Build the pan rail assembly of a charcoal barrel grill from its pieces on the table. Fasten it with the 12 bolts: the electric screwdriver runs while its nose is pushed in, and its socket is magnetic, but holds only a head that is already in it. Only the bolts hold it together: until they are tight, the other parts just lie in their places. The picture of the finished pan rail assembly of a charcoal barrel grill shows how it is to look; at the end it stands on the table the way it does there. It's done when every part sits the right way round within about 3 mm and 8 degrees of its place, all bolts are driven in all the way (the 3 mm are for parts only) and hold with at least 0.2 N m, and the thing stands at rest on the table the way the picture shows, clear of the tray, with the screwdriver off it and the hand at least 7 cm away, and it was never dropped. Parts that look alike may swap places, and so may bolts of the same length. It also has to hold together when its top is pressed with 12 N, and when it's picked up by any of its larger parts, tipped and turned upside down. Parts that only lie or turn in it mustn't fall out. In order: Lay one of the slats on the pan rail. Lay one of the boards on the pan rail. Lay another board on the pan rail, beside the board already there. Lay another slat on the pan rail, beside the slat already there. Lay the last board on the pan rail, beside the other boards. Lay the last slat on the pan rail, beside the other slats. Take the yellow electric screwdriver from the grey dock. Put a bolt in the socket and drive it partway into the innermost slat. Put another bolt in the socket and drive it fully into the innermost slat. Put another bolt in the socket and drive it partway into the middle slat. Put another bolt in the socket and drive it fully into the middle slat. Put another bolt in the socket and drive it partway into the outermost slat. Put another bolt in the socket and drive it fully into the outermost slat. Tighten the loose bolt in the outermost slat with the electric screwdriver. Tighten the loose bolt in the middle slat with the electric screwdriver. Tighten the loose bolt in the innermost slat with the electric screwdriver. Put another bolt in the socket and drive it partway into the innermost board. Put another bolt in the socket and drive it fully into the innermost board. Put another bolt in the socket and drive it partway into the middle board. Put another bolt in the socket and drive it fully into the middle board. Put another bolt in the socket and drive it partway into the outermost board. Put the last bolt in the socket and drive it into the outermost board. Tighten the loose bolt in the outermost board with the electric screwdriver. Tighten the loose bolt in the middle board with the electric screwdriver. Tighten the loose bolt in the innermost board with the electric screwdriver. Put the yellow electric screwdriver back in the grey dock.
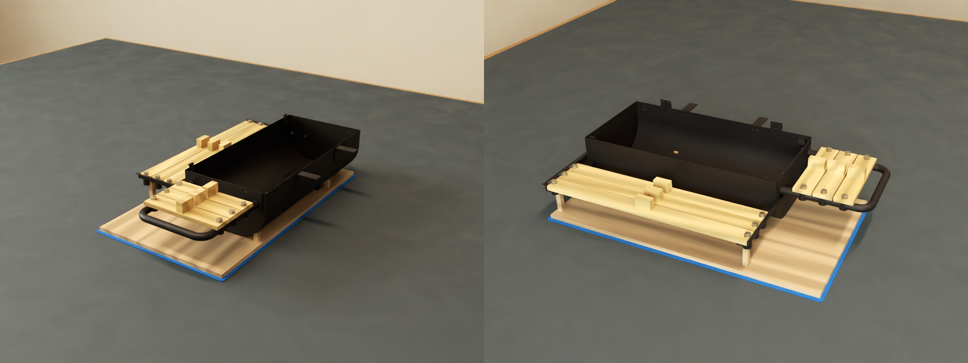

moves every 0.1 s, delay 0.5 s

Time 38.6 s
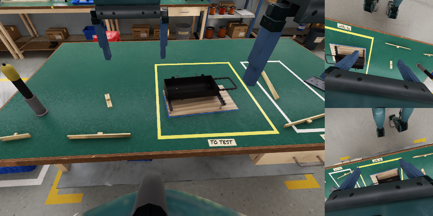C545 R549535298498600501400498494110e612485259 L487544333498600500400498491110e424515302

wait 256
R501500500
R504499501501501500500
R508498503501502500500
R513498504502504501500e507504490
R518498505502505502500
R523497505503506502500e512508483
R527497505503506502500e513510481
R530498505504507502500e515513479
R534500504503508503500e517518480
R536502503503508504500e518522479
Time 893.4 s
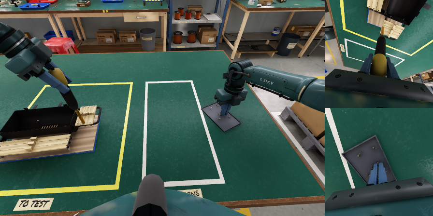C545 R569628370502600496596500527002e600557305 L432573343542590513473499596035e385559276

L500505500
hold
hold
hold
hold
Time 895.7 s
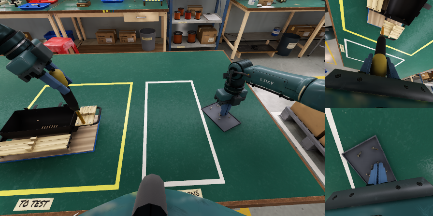C545 R569628370502600496596500527002e600557305 L432574343542590513473499596035e385559275

L500499500e498496500
L498494500
L491492499e492487496
L484490497e489483492
L484493497500501502500
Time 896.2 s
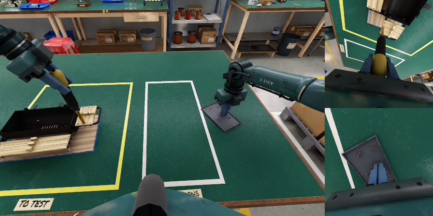C545 R569628370502600496596500527002e600557305 L432574343542590513473499596035e388564277

L492499498e494492494
L497502500
hold
L500499500
hold
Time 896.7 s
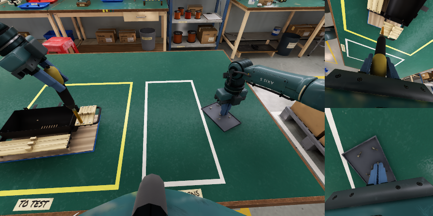C545 R569628370502600496596500527002e600557305 L429571342543590512473500596035e385559275

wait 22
L500501500
L500505500
L500508500
L500511500
hold
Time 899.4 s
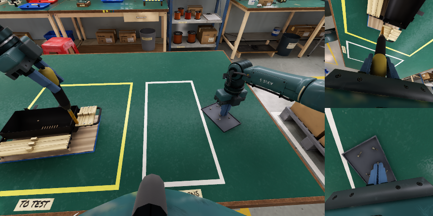C545 R569629370502600496596500527002e600557305 L427572342542590512474500597035e383558274

L500506500
L500503500
L500504500
L500505500
hold
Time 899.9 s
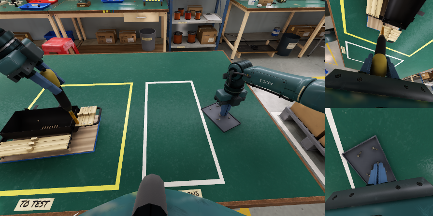C545 R569629370501600496596500527002e600557305 L426573342542590512474499597035e383559273

L500505500
hold
L500505500
hold
L500505500
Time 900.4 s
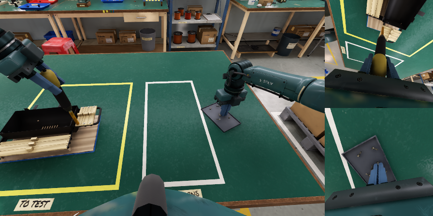C545 R569629370502600496596500527002e600557305 L427573342542590512474499597035e383559273

hold
L500505500
hold
L500505500
hold
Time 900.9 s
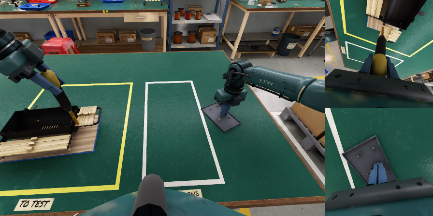C545 R569629370502600496596500527002e600557305 L427574342542590512474499597035e383559273

L500505500
hold
L500505500
hold
L500505500
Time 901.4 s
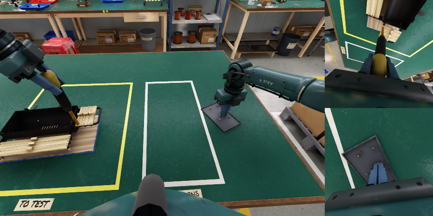C545 R569629370502600496596500527002e600557305 L427574342542590512474499597035e383559273

hold
hold
hold
L500506500
hold
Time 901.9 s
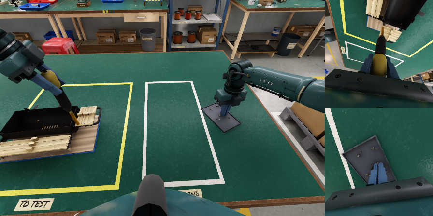C545 R569629370502600496596500527002e600557305 L427574342542590512474499596035e383559273

L500505500
hold
hold
hold
hold
hold
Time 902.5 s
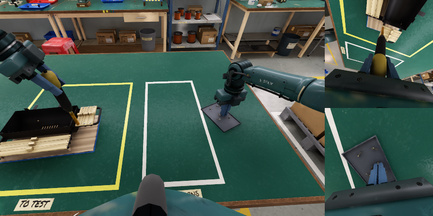C545 R569629370501600496596500527002e600557305 L427574342542590512474499597035e383559273

hold
Le511521506
hold
hold
hold
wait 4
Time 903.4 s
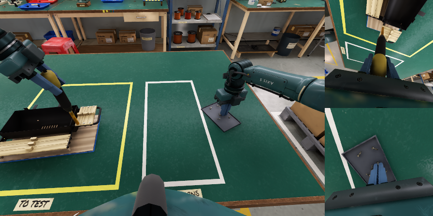C545 R569628370502600496596500527002e600557305 L427574342542590512474499597035e386563275

R500498500 L500502500
R499492500 L500495500e497493500
R497485499500499502500 L500487500e495484500
R492482494501495507500 L501476499500499500500e494476502
R487482488502490513500 L507469498500497500500e495473503
R479490481503484520500 L521478496500492501500e497481503
R473495477504480525500 L535489493499487501500
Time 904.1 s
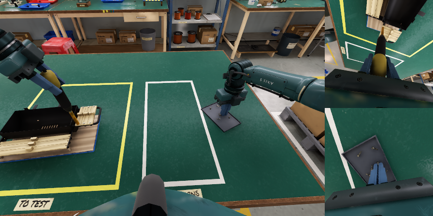C545 R569628370502600496596500527002e600557305 L427573342542590512474499597035e386563275

R471498474506479527500 L544496492499483502500
R471496474507480528500 L547497492499481502500
R471496473508480528500 L547499491499480502500
R471496474510481527500 L547500491499480501500
R472496474513483527500 L547500491499480501500
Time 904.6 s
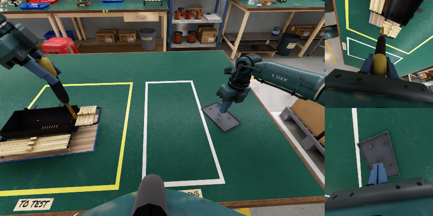C545 R563620366485599497590515540002e607555300 L430563341541590514469500595035e384553276

R473495474514485528500 L548500491499481501500
R474495474516486528500 L549499490500481500500e528491526
R474495474517487528500 L549499489500480500500e528483524
R474494473519489527500 L548499489501480499500e532478524
R474493473520491527500 L548498490501481499500e535474523
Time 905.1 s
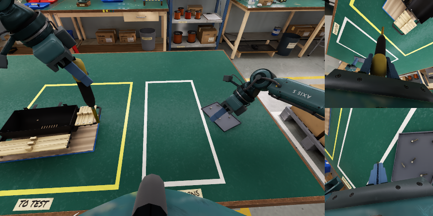C545 R548618352442581496555543571002e617562288 L454562337531592524439499579035e390553283

R476494473520493527500e494529479 L548499491501481499500e540475522
R478492476520494527500 L548497491502480499500e544470520
R480494477518496524500e486528483 L548499489502480499500e547471517
R481496481515497519500 L546500489502481499500e549471512
R481497487510498512500 L542500491501483499500e548477508
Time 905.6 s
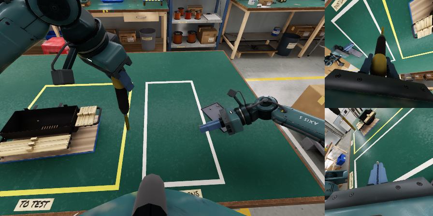C545 R535615338411545496514536592002e621573276 L480563332520592534416499553035e405547297

R481496492506498507500 L534501493502486498500e538479504
R483499496 L519508496501492499500e521486501
R487501498 L507511498500497499500
R493501500 L501507500
hold
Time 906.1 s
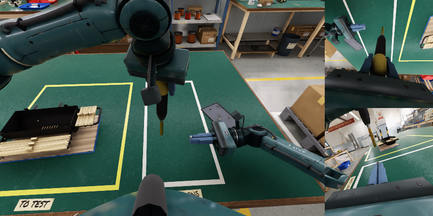C545 R525612325400504496496507600002e616587267 L505563327507591541402498521035e428532307

hold
hold
hold
hold
hold
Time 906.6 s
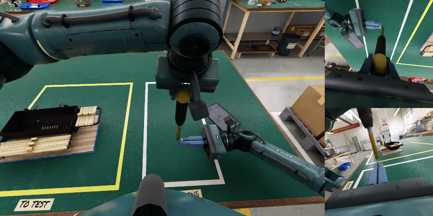C545 R518612323400498494494502600002e612592267 L514567325503590543400500508035e438528308

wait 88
R498500500
R496500500
R495500499
R495499499
R495499499
R496499500
R498498500
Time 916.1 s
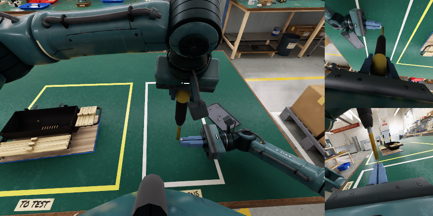C545 R517612323400498494494502600002e612592267 L514567325503590543400500508035e438528308

R499497500
R500496500
R500497500
R500496500
R500500500 L500499500
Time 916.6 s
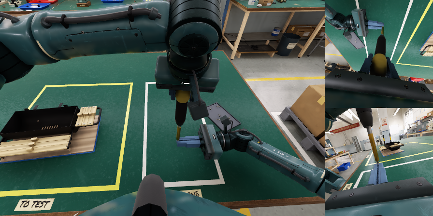C545 R515612322400498494494502600002e611592268 L514567325503590543400500508035e438528308

hold
hold
hold
hold
hold
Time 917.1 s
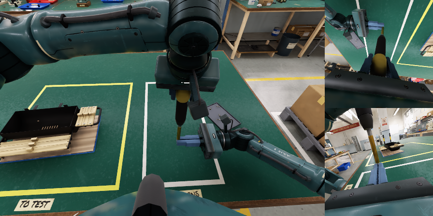C545 R515610322400498494494502600002e612592268 L515567325504590543400500508035e438528308

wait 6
R499500499
R498499500
R498499500500500499500
R499499500501500497500
R500499500501500494500
R501499500500500492500
R501500500500500491500
R501500500501500491500
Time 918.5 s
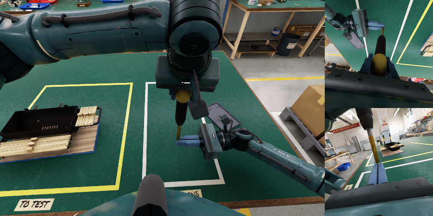C545 R514611322400498494494502600002e611592268 L514567325503590543400500508035e438528308

R501500500501500491500
R501500500500500491500
R501500501500500494500
R501500500500500497500
hold
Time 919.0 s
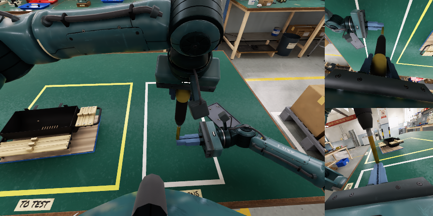C545 R514610322401509494494502600002e614588270 L514567325502590543400499508035e438528308

hold
hold
L500499499500500499500
hold
hold
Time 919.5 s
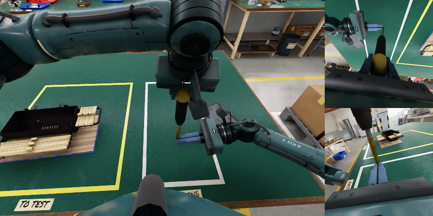C545 R515610323403522494494502600002e617583272 L515567325503590543400499508035e438528308

hold
L501499500500501499500
L501500500500506499500
L501500499500511499500
L502500499500516499500
L502500499500518499500
L502500499500519499500
L502500499500519499500
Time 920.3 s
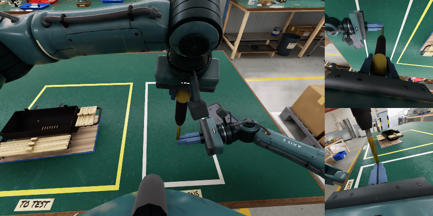C545 R515610323403522494494502600002e617583272 L514567325503590543400499508035e438528308

L503500499500519500500
L503500499500519500500
L502500499500519499500
L502500499500519499500
L502500498500519499500
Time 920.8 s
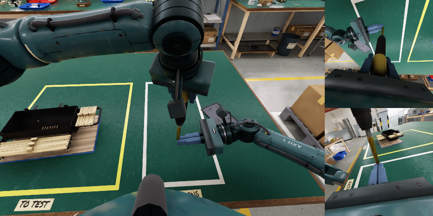C545 R515611322403522494495502600002e617583272 L515567325515590541406500535035e433531308

L502500498500519499500
L502500499500519499500
L502500499500519500500
L502500498500519500500
L501499498500519499500e496503499
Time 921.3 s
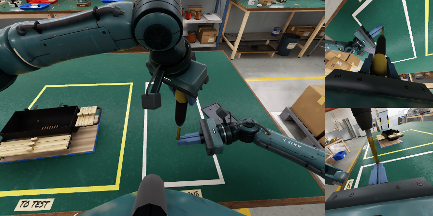C545 R515611323403522494495502600001e617583272 L516567325528590533424500565035e428534307

L501500498500519499500
L501500498500518499500
L501501498500516499500
L501500498500512499500
L501500499500507499500
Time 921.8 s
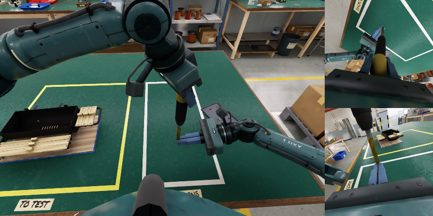C545 R515611323403522494495502600001e617583272 L517567324537590521451500587035e425538306

hold
hold
hold
hold
hold
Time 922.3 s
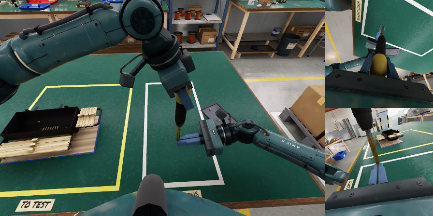C545 R515612322403522494495502600001e617584272 L517569324542590509478500598035e424541306

hold
hold
hold
R499500500
R499501500
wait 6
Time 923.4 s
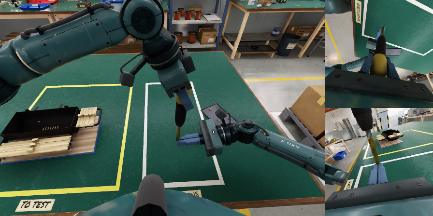C545 R515612323403522494494502600001e617584272 L517569324542590508480500598035e424541306

hold
hold
hold
R500501500
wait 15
R499501500500500500515
R499501500500500500507
hold
hold
L499499500500500501500
hold
R503500500 L499496500
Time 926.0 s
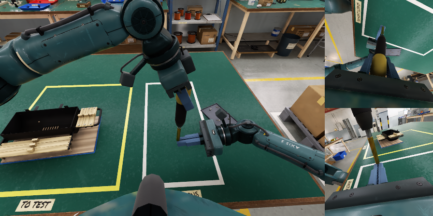C545 R515612323403522494494502600006e616584272 L517569324543590508481500598035e424541306

R509500500 L498488500500499500500
R516500502503499498500 L490482500500496500500
R522501508508497493500 L472486502499490501500
R524503516515494488500 L455493505499484502500
R524504522520491484500 L445497507499481503500
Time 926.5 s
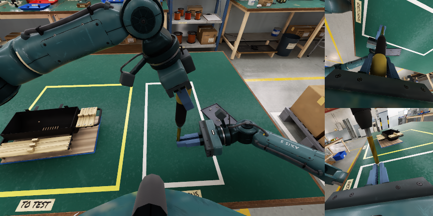C545 R515612323403522494494502600007e616584272 L517569324543590508481500598035e424541306

R524505525524489481500 L444498506499480503500
R525504526525488480500 L443499507499479502500
R525505525524487480500 L443500508499479502500e459498473
R524504525523485480500 L443501508499479502500
R524505525521484480500 L444500507499480502500
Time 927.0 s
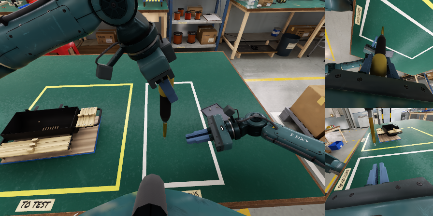C545 R524613327406534493488487598007e619580272 L504563325539591514464501593035e416538303

R524504526520482480500e491485520 L444498506500480501500
R524504526519480479500 L443499506501480501500
R524503526517479479500 L444499505501479500500
R525503526515479479500 L444500505501479500500
R526502526514478479500 L444499505502480499500
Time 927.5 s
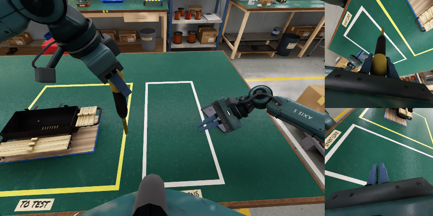C545 R536615340425566494456457579007e619572281 L475563328528592525433500574035e395537290

R525502526512476479500 L444499505502480499500
R526502525510475479500 L444499506502479499500
R526501525508476479500 L447500506502480500500
R524501523507478480500 L454502504502483500500
R519504520506481484500 L465506502502487499500
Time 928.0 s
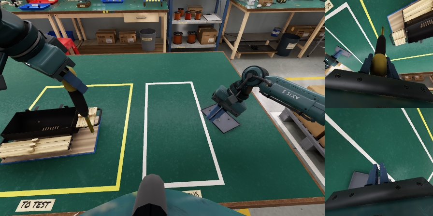C545 R549618353456590498418460541007e613567291 L445564330517592535410499545035e380539272

R513512513504488489500 L480514501501493499500
R506517507502494494500 L493520500
R502517503 L499521500
R500512501 L500516500
R500506500500500500500 L500508500
